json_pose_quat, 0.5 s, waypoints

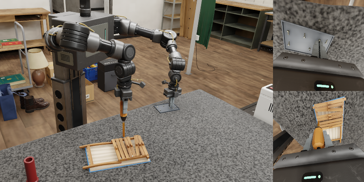R 491 -261 205, 0 0 -100, 74 -68 0, 31. L 550 243 15, 0 0 -100, 56 83 0, 2. Base. Camera 1045 -1163 829, -43 79 -44, 87 50 5
{"right": {"position": [0.491, -0.261, 0.205], "rotation": [0.001, 0.916, 0.401, 0.001], "gripper": 0.031}, "left": {"position": [0.550, 0.243, 0.015], "rotation": [0.001, -0.293, -0.956, 0.001], "gripper": 0.002}, "base": [0.000, 0.000, 0.000]}

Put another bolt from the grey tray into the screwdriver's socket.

{"right": {"position": [0.493, -0.261, 0.208], "gripper": 0.000}, "left": {"position": [0.549, 0.243, 0.015], "rotation": [0.001, -0.293, -0.956, 0.002], "gripper": 0.003}}
